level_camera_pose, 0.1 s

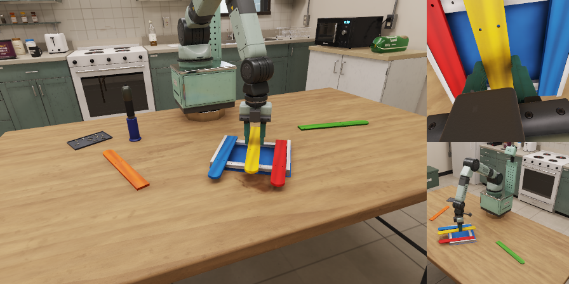R 121 363 765, 0 100 1, -98 0 19, 37. Camera 431, -2 43 90, 100 4 0
R530591441500600501402500519037

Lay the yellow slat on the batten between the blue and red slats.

R527593436500600500403500525027
